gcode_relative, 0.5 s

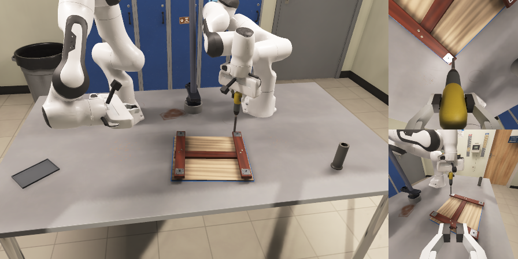R 471 -291 1050, -33 93 -14, 94 33 0, 8. L 299 143 982, -1 1 -100, -82 -57 0, 34. Camera 1417 -241 1576, -82 14 -55, 16 99 2

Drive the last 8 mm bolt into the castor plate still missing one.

T1 G91 G1 X0.0 Y0.0 Z0.0 A0.0 B0.0 C0.0 S9.1
T2 G91 G1 X0.0 Y0.0 Z0.0 A0.0 B0.0 C0.0 S0.3
